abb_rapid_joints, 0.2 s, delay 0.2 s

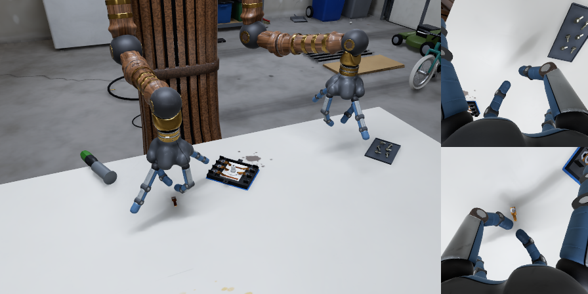R joints 3 3 -9 91 1 -94 -24, 564 -200 60, 0 0 -100, 87 49 0, 15, tips 0 -18 163, 146 0 157, 0 17 163, -145 0 159. L joints -4 0 29 104 0 -104 -115, 490 433 129, 0 0 -100, 0 100 0, 33, tips 0 26 179, 146 0 157, 0 -26 179, -144 0 159. Torso joints 582. Base. Camera 1364 -362 745, -77 30 -56, 36 93 1
T_ROB_R: MoveAbsJ [3.5,3.5,-8.7,90.7,0.8,-93.9,-24.1], vmax, fine, tool0;
T_ROB_R: g_MoveTo 15.4;
T_ROB_R: Set_thumb [0.0,-17.6,163.0];
T_ROB_R: Set_index [146.3,-0.2,157.3];
T_ROB_R: Set_middle [0.3,17.4,162.6];
T_ROB_R: Set_ring [-144.8,-0.2,158.7];
T_ROB_L: MoveAbsJ [-3.9,-0.4,29.1,104.5,0.4,-103.7,-114.7], vmax, fine, tool0;
T_ROB_L: g_MoveTo 33.0;
T_ROB_L: Set_thumb [0.0,26.3,178.7];
T_ROB_L: Set_index [145.6,0.1,157.2];
T_ROB_L: Set_middle [0.0,-26.2,178.7];
T_ROB_L: Set_ring [-144.0,-0.3,159.4];
Set_torso [582.3];
Set_base [0.0,0.0,0.0];

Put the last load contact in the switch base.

T_ROB_R: MoveAbsJ [4.7,3.9,-10.0,90.3,0.7,-93.7,-61.2], vmax, fine, tool0;
T_ROB_R: g_MoveTo 15.2;
T_ROB_R: Set_thumb [0.0,-17.6,162.9];
T_ROB_R: Set_index [146.5,-0.2,157.6];
T_ROB_R: Set_middle [0.3,17.4,162.5];
T_ROB_R: Set_ring [-145.6,-0.2,158.0];
T_ROB_L: Set_thumb [0.0,26.4,178.7];
T_ROB_L: Set_index [145.5,0.1,157.5];
T_ROB_L: Set_middle [0.0,-26.3,178.6];
T_ROB_L: Set_ring [-146.4,-0.3,157.4];
